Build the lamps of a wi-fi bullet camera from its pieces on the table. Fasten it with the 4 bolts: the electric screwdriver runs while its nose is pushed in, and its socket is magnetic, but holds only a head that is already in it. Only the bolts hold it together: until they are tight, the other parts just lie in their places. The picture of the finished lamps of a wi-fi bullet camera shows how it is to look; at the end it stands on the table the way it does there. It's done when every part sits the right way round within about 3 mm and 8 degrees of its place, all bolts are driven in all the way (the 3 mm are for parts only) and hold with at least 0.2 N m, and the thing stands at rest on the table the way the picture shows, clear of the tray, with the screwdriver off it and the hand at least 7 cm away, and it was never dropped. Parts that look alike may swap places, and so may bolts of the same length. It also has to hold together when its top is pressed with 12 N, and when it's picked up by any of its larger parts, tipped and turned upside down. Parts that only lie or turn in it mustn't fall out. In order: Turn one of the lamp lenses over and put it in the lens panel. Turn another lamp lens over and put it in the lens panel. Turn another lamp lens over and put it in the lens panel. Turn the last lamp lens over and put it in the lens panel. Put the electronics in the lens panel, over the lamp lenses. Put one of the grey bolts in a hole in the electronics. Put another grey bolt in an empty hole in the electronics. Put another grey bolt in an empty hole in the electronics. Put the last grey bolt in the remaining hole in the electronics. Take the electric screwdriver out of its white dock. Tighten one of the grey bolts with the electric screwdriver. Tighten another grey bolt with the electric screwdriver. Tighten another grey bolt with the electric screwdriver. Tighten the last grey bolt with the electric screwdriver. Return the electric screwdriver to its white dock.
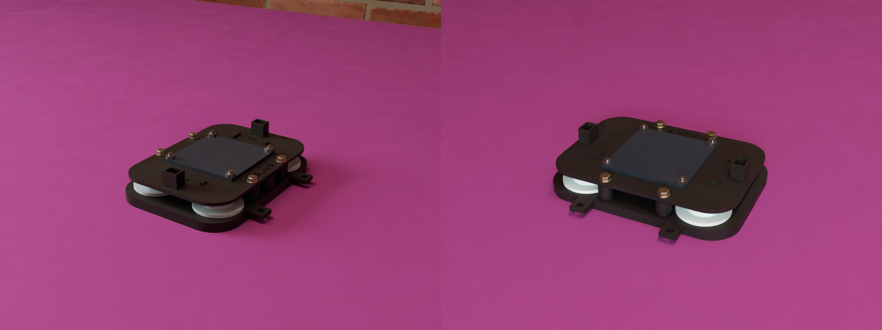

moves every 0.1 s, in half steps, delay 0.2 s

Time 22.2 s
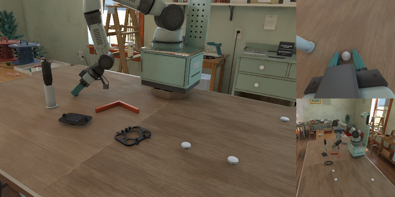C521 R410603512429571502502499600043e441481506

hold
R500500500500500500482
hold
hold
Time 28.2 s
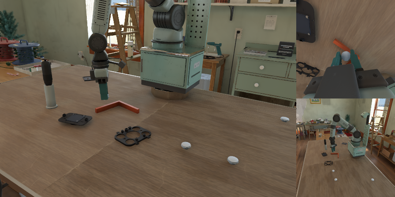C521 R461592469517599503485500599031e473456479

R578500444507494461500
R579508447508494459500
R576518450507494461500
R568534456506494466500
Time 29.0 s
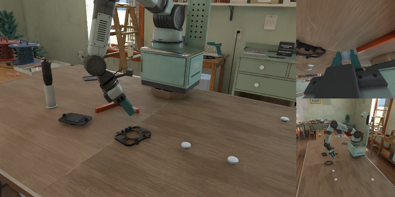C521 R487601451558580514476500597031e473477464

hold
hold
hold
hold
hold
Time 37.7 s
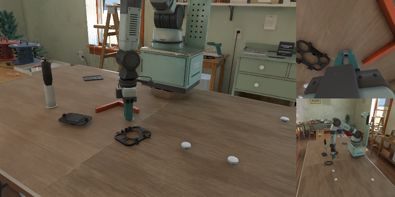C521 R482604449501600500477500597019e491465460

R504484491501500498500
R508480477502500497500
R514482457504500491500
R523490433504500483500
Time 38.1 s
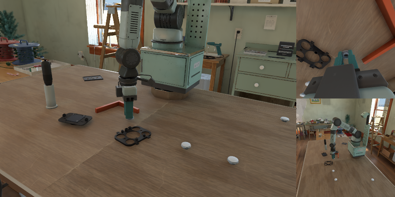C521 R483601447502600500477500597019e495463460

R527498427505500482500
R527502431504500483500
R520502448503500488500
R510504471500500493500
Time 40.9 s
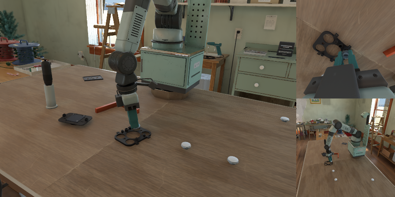C521 R489601429516599503477501597019e501469454

R500506500
R500506500
R500504500
R498504499
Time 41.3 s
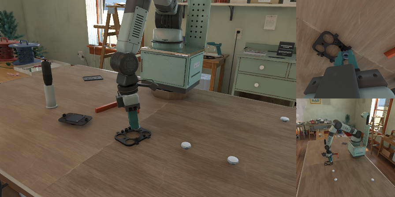C521 R489603429514599502477501597019e501470454

R496502499499500502500
R496502499498500503500
R498502499496500509500
R501502498497500515500
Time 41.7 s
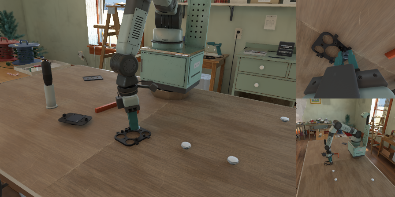C521 R488603429513599502477502597019e501470454

R503502499497500519500
R501502503495500518500
R502502501497500512500
R502502501
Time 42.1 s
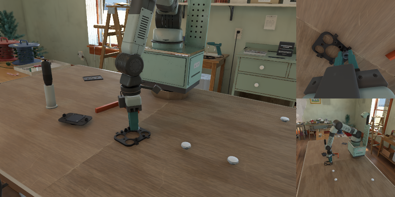C521 R489603429503600499477501597019e507469453

hold
hold
hold
hold
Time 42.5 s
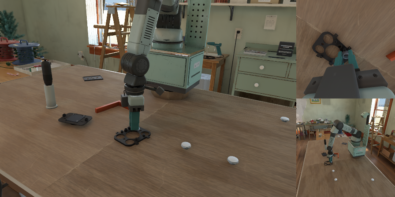C521 R489604429499600498477501597019e509469452

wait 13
R502502501500500500515
R502502501500500500505
hold
hold
hold
hold
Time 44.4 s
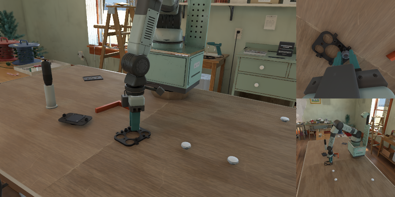C521 R489604429499600498477501597024e509469452

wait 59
R498494499
R498486499
R507474497501500498500
R517464492503500492500
R534470482504500483500
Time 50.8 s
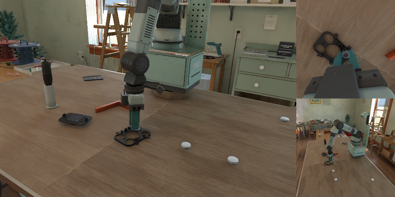C521 R490600429500600499477501597024e510467453

R549484473507500476519
R563496463508500469500
R573498459510500463500
R575500459509500461500e485536483
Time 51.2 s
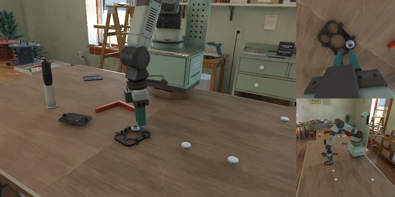C521 R501597422519598504477501597043e510466453

R576498457509500461500
R576500457509500461500
R579500454509500461500
R576502454508500462500
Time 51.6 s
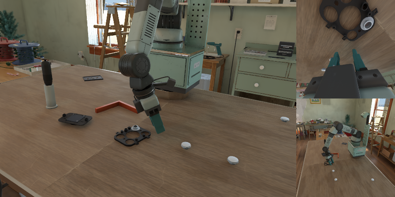C521 R514596414542590510477500597043e507475450

R572502457508500462500
R558504467507500468500
R547508473507500476500
R528510483503500485500
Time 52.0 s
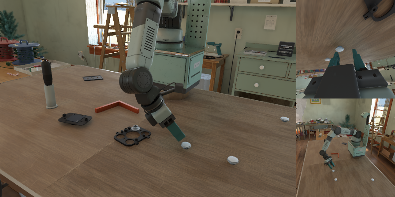C521 R530597405565575515477500597043e504488446

R516512491501500491500
R504508498
hold
R500500500
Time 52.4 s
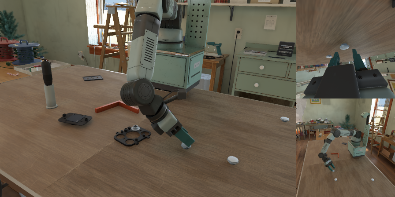C521 R533599403569571516477500597043e503494444

hold
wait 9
R500502500
R500506500
R500514500
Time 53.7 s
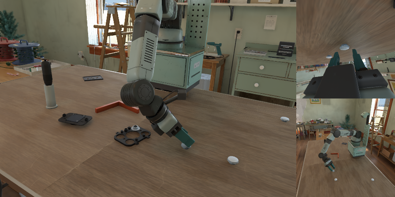C521 R533599403569571516477500597043e503494444

R500520500
R501520498
R501516498
hold
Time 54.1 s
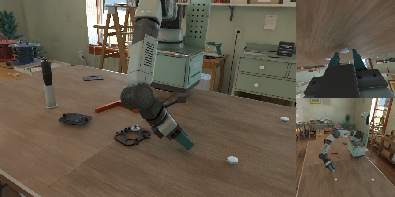C521 R533603403569571516477500597043e503497444

R500504500
hold
R500500500500500500482
hold
hold
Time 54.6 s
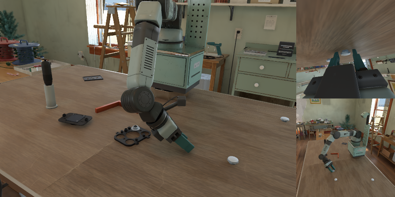C521 R533604403569571516477500597043e503498444

hold
hold
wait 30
R500494500
R500486500
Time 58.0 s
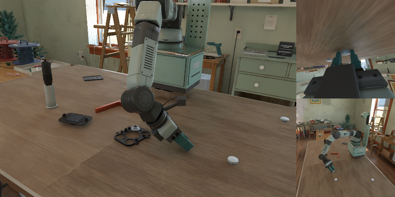C521 R533604403569571516477500597030e503498444

R492472497499500504500
R483462496498498511500
R471466493496496521500
R458478491493494529500
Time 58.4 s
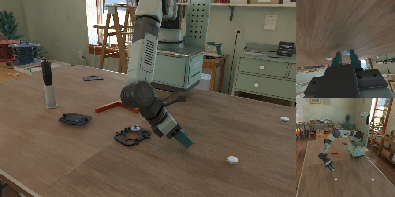C521 R532599403566573516476500597030e504493445

R446490488492492533500
R440498489490492537500
R440500489487492537500
R440500489487494537500
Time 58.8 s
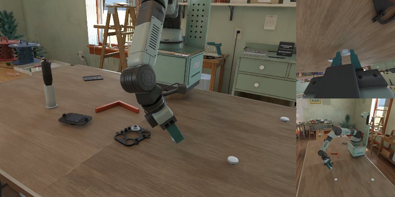C521 R521596401547587514472500596030e509485446

R441498487487494537500
R440500486486492539500
R440500486486492539500
R441500487487494537500
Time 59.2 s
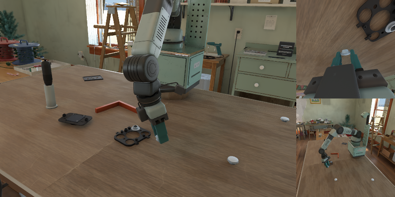C521 R509596398522597507467501594030e516479447

R443498488487494537500
R443496488486492536500
R441498487485492538500
R443500488483494537500
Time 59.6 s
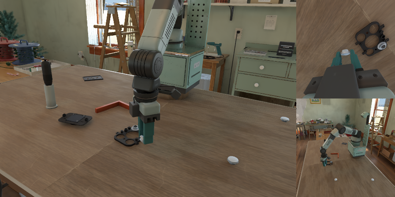C521 R495595396492600497461500592030e524477447

R441502487483494537500
R438500488483492537500
R438502488483492537500
R440506489484494535500
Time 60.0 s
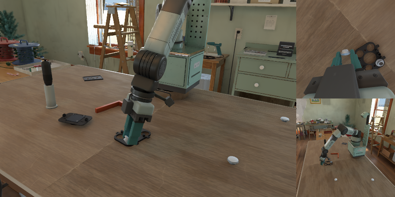C521 R484595393470594486457500590030e533479447

R446518491485494531500
R455532492487494527500
R470534494489496519500
R482530498492498512500
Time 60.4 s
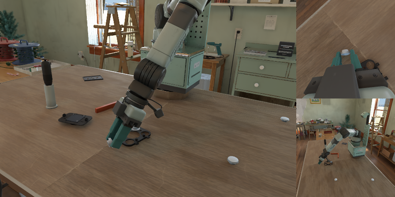C521 R472600391450582473453500588030e540489445

R493516500
hold
R500502500
hold
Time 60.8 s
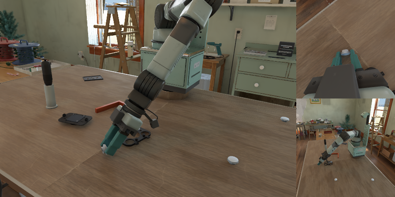C521 R470603391447580471452500588030e542495444

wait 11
R500504500
R500508500
R500510500
hold
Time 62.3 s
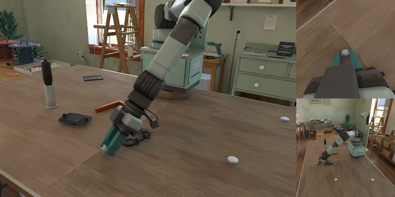C521 R470603391447580471452500588030e542496444

R503504502503500495500
R508504503508500488500
R511504505511500481500
R513504506514500476500
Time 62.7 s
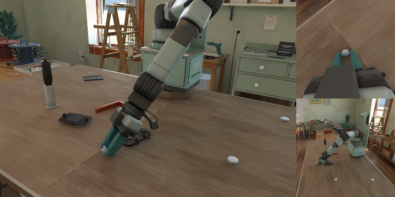C521 R470604391450582473452500588031e540494443

R513504506514500471500
R510504507514500471500
R508504506516500472500
R508504506516500472500
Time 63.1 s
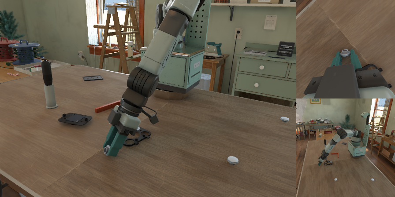C521 R472604392463591480452500588031e526487444

R508506506516500472500
R507508504513500473500
R505508503513500473500
R503506502514500476500
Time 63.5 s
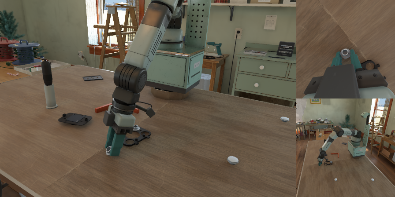C521 R474605393481598490452500588031e513486444

R503504502512500479500
R503504502508500484515
R502502501504500491504
hold
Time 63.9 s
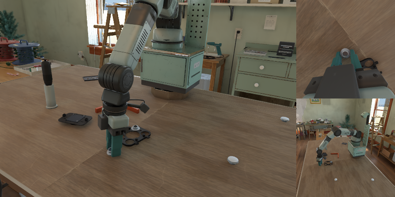C521 R475605394499600499452500588032e504489445

hold
hold
hold
hold
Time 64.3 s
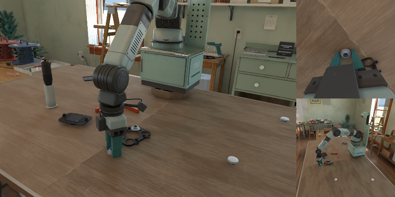C521 R475606394500600500452501588035e503490445

R500492500
R500486500
R500488500
hold
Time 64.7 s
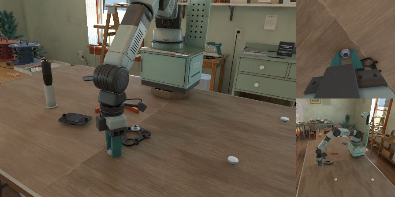C521 R475605394500600500452501588035e503489445

hold
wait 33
R500500500500500500480
hold
hold
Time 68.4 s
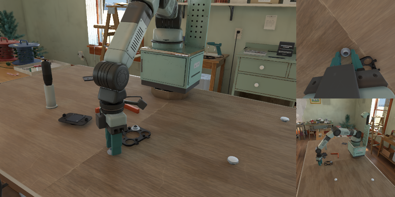C521 R475604394500600500452500588035e504488446

hold
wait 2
R500498500
R502492501
R504486505
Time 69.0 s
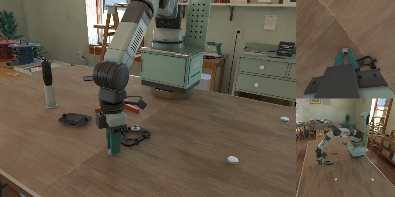C521 R475604394500600500452500588019e504488446

R511482512502504497500
R521480526506506492500
R534484542508512484500e502470508
R541492554509514482500
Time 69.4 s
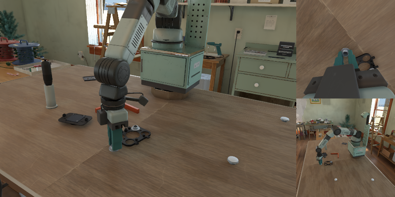C521 R479600398504600502455500589019e504484447

R542498552509512482500
R536500543507510486500
R523502527505508489500
R508506513
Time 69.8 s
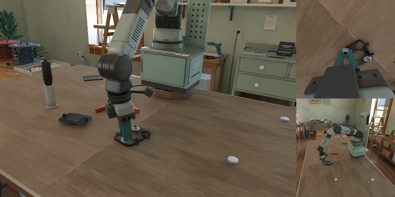C521 R487599407516599506463500593019e503479449

R501508503
R500506500
R500504500
hold
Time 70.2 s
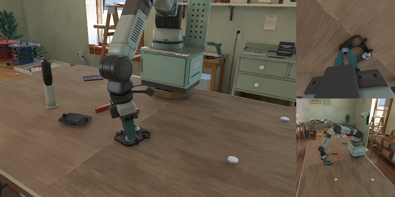C521 R487600408518598507464500593019e502479449

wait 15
R500502500
R501504498
R500506500
R500506500
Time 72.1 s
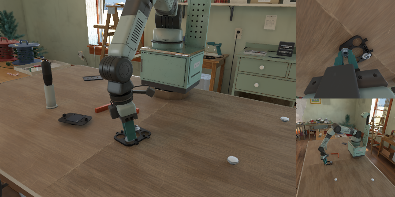C521 R487601408517598507464500593019e502480449

R500506500
R498506499
hold
R497502501
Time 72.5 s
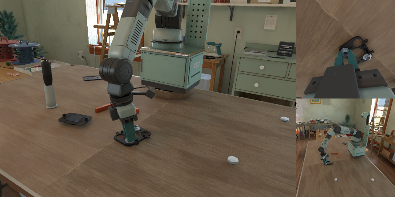C521 R487602408517598507464500593019e502481448

R498502499501500503500
R500502500499500509500
R502504501494500516500
R502504501492500519500
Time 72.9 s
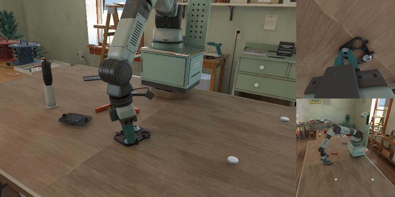C521 R487603408515599507464499593019e503481448

R502504501492500519500
R500504500495500511500
hold
hold
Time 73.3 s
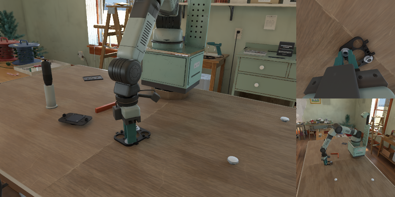C521 R487604408504600502464500593019e510478448

R500502500
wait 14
R500502500500500500515
R500502500500500500505
hold
hold
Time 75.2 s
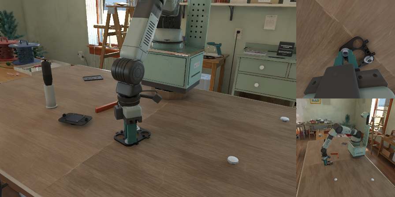C521 R487604408503600502464499593020e510478448

hold
hold
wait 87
R500494500
R503486499
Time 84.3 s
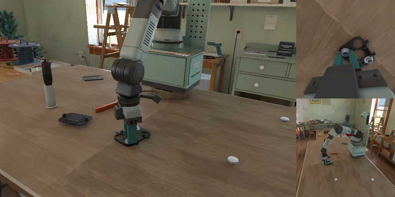C521 R487604408503600502464500593024e510479448

R509470497498498503500
R520458492498494506500
R540458486495490511500
R563468482493484517519
